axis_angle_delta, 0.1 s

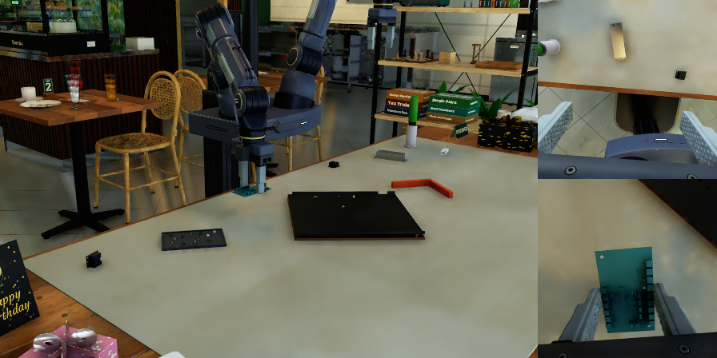R 482 -535 84, -1 0 -100, 100 -7 -1, 52. L 403 187 401, -1 -1 -100, 0 -100 1, 110. Base. Camera 1452 -1551 546, -64 71 -30, 74 67 1

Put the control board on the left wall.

right position: 0.0 0.0 0.0; rotation: 0.09 0.12 -0.99 0.5; gripper: 4.2
base: 0.0 0.0 0.0
